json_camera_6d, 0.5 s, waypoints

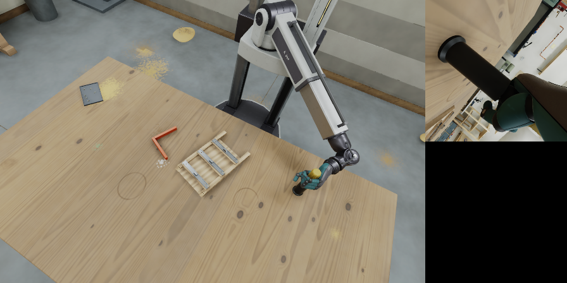R 335 147 918, -99 -12 12, -16 88 -44, 0, tips 34 49 112, 20 35 88, 5 34 89, -10 31 89, -21 42 93. Base. Camera 943, 7 -54 -84
{"arm": {"position": [0.335, 0.147, 0.918], "rotation": [0.051, 0.452, 0.891, -0.161, 0.884, -0.439], "gripper": 0.000, "thumb": [0.034, 0.049, 0.112], "index": [0.020, 0.035, 0.088], "middle": [0.005, 0.034, 0.089], "ring": [-0.010, 0.031, 0.089], "little": [-0.021, 0.042, 0.093]}, "base": [0.000, 0.000, 0.000]}

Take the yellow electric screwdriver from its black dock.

{"arm": {"position": [0.335, 0.147, 0.918], "rotation": [0.054, 0.444, 0.894, -0.169, 0.887, -0.430], "gripper": 0.000, "thumb": [0.036, 0.063, 0.104], "index": [0.019, 0.032, 0.076], "middle": [0.005, 0.029, 0.074], "ring": [-0.008, 0.025, 0.068], "little": [-0.017, 0.029, 0.060]}, "base": [0.000, 0.000, 0.000]}
